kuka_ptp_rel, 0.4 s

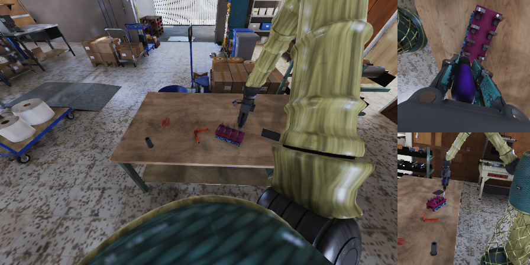R joints 143 25 -27 109 -3 -28 112, 585 -599 1026, -1 0 -100, 57 -82 0, 29. Torso joints 771. Base. Head -27 47. Camera 122 -37 1619, 61 -31 -73, -45 -89 0

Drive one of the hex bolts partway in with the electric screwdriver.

PTP_REL {A1 -0.03, A2 0.03, A3 -0.01, A4 -0.17, A5 0.01, A6 -0.14, A7 -0.04}
GRIP(14.6)
